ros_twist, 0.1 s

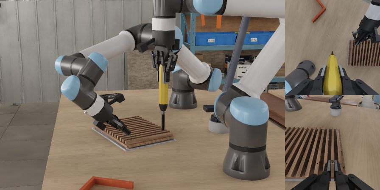R 427 141 68, -68 -26 -68, -37 93 1, 6. L 309 280 299, 0 0 -100, 37 -93 0, 29. Camera 569 1569 539, -14 -96 -23, -99 15 0

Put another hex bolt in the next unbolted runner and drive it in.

right_twist: {linear: {x: 0.000, y: 0.000, z: -0.010}, angular: {x: 0.00, y: 0.00, z: 0.00}}
right_gripper: {position: 0.007}
left_twist: {linear: {x: 0.000, y: 0.000, z: 0.000}, angular: {x: 0.00, y: 0.00, z: 0.00}}
left_gripper: {position: 0.019}
